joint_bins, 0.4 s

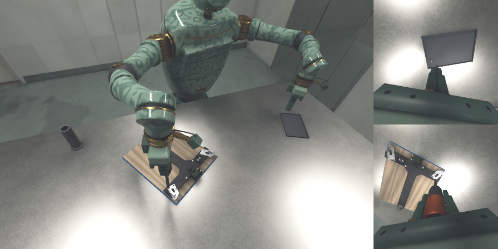R joints 119 49 -81 56 137 -136 -2, 638 -457 173, 0 -1 -100, 86 -50 1, 35. L joints 104 43 -81 97 123 -107 120, 587 191 60, 4 -13 -99, 53 -84 13, 2. Torso joints 142. Base. Camera 911 -542 643, -59 34 -73, 50 87 0

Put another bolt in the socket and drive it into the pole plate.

127 128 128 128 127 129 127 59 110 131 156 154 128 141 42 0 128 128 128 128
